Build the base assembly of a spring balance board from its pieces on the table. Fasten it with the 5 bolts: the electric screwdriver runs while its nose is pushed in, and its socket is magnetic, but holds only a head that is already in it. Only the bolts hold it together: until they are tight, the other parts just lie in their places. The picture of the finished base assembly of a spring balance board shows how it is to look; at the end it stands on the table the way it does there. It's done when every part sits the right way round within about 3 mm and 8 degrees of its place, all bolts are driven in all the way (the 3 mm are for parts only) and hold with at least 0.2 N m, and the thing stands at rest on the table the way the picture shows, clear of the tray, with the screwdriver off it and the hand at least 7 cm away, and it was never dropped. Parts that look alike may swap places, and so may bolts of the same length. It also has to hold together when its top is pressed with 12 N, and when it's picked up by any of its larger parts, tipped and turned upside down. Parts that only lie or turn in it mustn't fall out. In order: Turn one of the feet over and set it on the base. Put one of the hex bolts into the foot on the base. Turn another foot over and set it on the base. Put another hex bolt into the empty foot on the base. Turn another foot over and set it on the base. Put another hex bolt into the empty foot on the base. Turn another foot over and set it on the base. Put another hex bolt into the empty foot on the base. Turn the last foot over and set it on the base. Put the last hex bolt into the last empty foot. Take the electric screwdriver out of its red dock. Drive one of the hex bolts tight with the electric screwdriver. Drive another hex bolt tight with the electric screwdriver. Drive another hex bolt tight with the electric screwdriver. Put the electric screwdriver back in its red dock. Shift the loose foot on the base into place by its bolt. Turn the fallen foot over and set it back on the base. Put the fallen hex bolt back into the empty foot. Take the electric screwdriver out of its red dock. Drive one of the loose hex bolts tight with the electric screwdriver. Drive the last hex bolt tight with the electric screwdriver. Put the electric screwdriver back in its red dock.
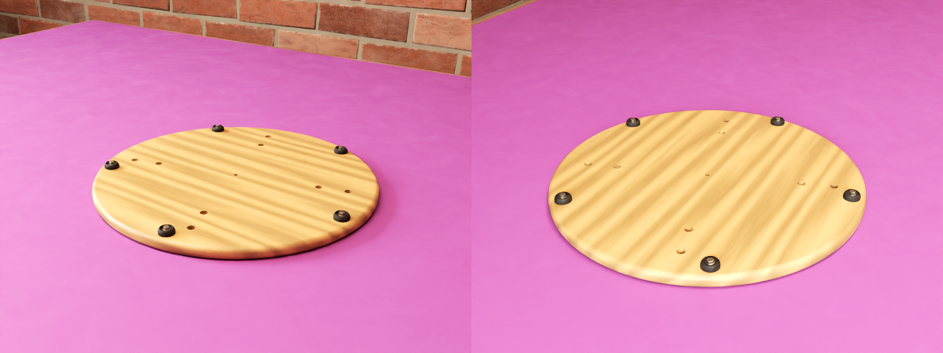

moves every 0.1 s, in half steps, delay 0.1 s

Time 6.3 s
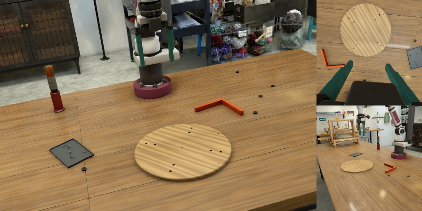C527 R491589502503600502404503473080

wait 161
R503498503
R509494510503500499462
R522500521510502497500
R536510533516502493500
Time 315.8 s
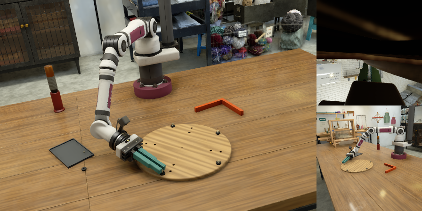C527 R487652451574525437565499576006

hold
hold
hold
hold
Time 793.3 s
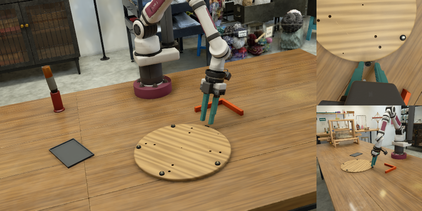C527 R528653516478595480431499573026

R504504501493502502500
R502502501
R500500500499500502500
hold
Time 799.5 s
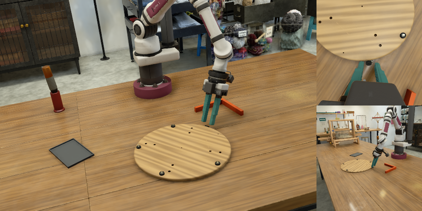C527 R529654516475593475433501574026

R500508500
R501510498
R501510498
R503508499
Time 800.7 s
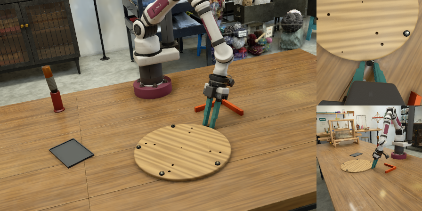C527 R529657516474593475433501574021

hold
hold
hold
hold
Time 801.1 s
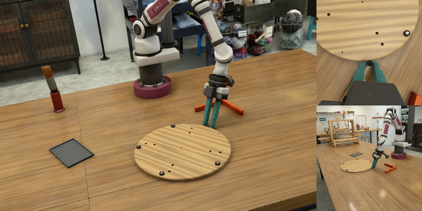C527 R529657516474593475433501574021

hold
hold
hold
hold
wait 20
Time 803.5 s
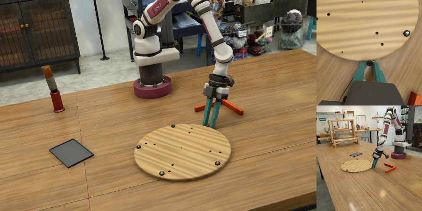C527 R529657516474593475433501574021

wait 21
R500500500500500500493
hold
hold
R500500500
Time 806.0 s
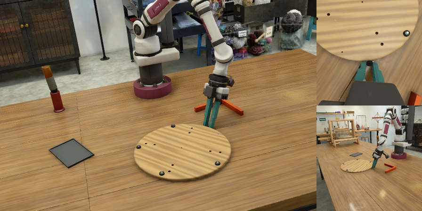C527 R529657516474593475433501574015

R500500500500500500497
R499498502
R501496503
R503494503
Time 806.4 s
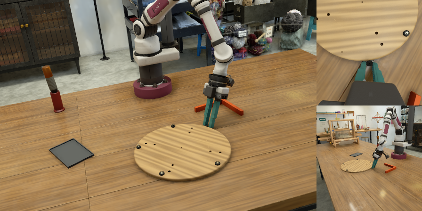C527 R529657516474593475433501574015

R503492503
R503490503
R503490503
R503492503
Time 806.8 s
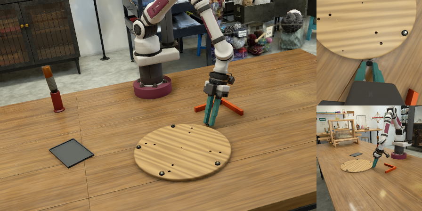C527 R530655517475593475433502574015

R503496503
R501498503
hold
hold
hold
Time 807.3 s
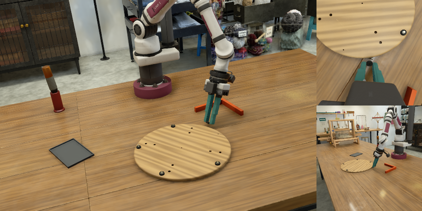C527 R530654517474593475433501574015

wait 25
R503498499503500499500
R504498500505500498500
R510496497508498495500
R517494496514498491500
R526494495521498484500
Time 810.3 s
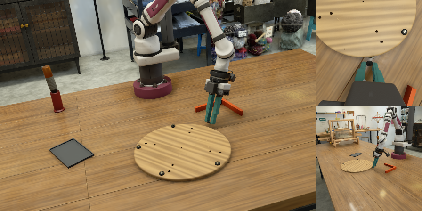C527 R532654517476595478432500574015

R536494495526496478500
R540500496528494472500
R537506497526494471500
R535508498522494472500
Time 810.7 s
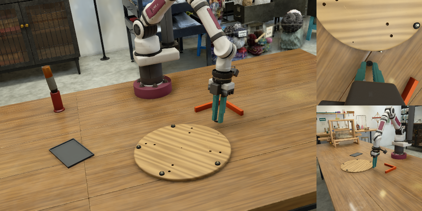C527 R540653516494600497430498571015

R530508499518494475500
R523506496512494479500
R516506498508496486500
R509504499503498493500
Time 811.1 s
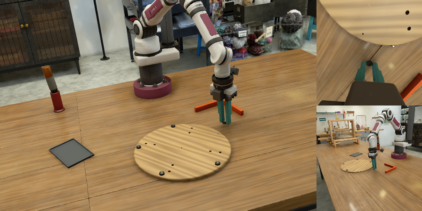C527 R545654515509599508427501568015

R503502499501498496500
R500500500
hold
hold
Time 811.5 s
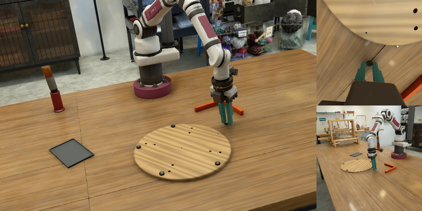C527 R546655515512599510426502567015

hold
R500502500
R500508500
R500510500
R498508499
R498504499
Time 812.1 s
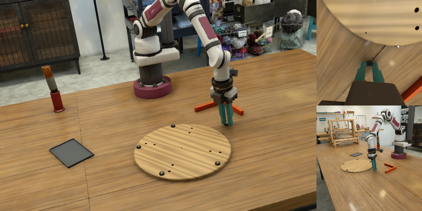C527 R546656515512599510426502567015

R500504500
R500504500
R501504498
R499504497
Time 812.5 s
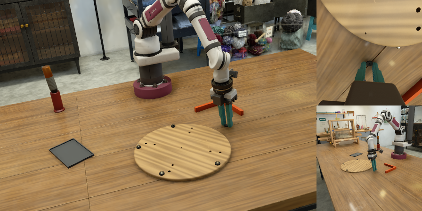C527 R546657515512599510426502567015

R499506497
R500506500
R500500500
hold
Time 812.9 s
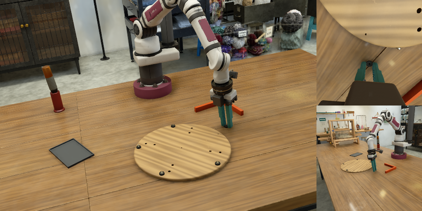C527 R546657514512599510426502567015

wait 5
R500500500500500500509
hold
hold
hold
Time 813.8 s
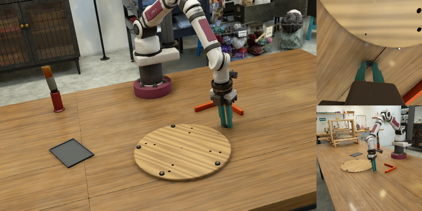C527 R546657515512599510426502567021

hold
R502496501
R502492501
R499486502
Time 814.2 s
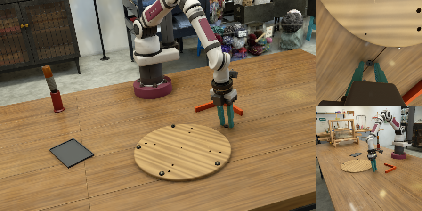C527 R546657515512599510426502567024

R499482502
R500484500
R500490500
R500494500
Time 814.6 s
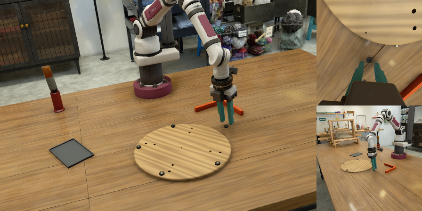C527 R546654515512599510426503567024

hold
hold
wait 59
R500496500
R500488500503502499500
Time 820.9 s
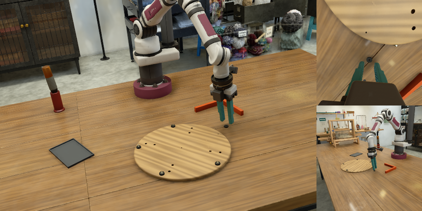C527 R546653515512599510426502567024

R497484501510504495518
R496488505521506489500
R499496504531510480500
R501502496538512468500
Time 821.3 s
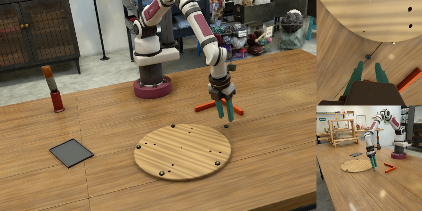C527 R545650515521595523429499570042

R501504496543514456500
R501500498543516450500
R500496500538516450500
R501494503533516453500
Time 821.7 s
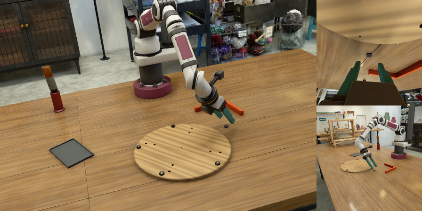C527 R545650514550575543435499576042

R502496501527514459500
R500502496519512467500
R500506496514510475500
R501512498508506486500
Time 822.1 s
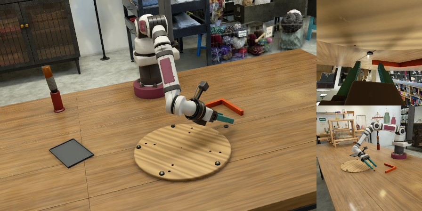C527 R544650513572550549443502582042

R501512498503502493500
hold
hold
hold
